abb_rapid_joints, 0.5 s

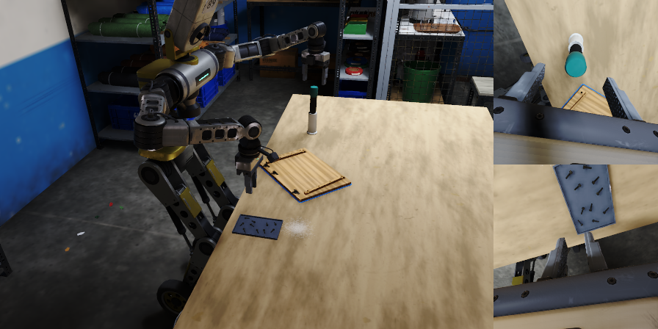R joints 99 65 -107 113 -90 80 -132, 399 -288 130, 0 0 -100, -1 -100 0, 26. L joints 77 66 -55 93 85 -113 -86, 435 398 254, 0 0 -100, 94 -34 0, 85. Torso joints 377. Base. Camera 822 -1346 888, -33 80 -51, 93 36 -4
T_ROB_R: MoveAbsJ [99.3,65.1,-107.4,112.9,-89.7,80.3,-132.2], vmax, fine, tool0;
T_ROB_R: g_MoveTo 26.2;
T_ROB_L: MoveAbsJ [76.7,66.0,-54.7,92.6,85.2,-113.4,-85.8], vmax, fine, tool0;
T_ROB_L: g_MoveTo 85.3;
Set_torso [377.2];
Set_base [0.0,0.0,0.0];

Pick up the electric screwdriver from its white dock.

T_ROB_R: MoveAbsJ [99.3,65.1,-107.3,113.0,-89.6,80.4,-132.2], vmax, fine, tool0;
T_ROB_L: MoveAbsJ [76.0,66.2,-54.8,92.8,85.1,-112.6,-85.9], vmax, fine, tool0;
T_ROB_L: g_MoveTo 78.3;
Set_base [0.1,-0.1,0.0];
